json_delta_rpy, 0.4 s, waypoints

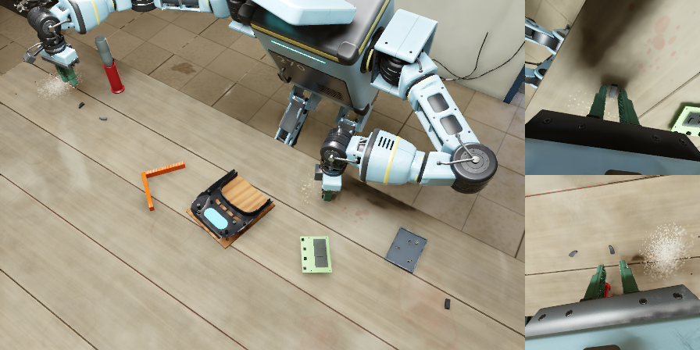R 481 -665 116, 2 0 -100, 11 -99 1, 26. L 344 223 21, -1 -1 -100, 88 47 -1, 21. Base. Camera 1034 471 1062, -49 -34 -80, -56 83 -1

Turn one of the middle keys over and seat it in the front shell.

{"left": {"position": {"x": 1.8, "y": -0.7, "z": -7.8}, "rotation": {"roll": 0.0, "pitch": -0.1, "yaw": 0.0}}}
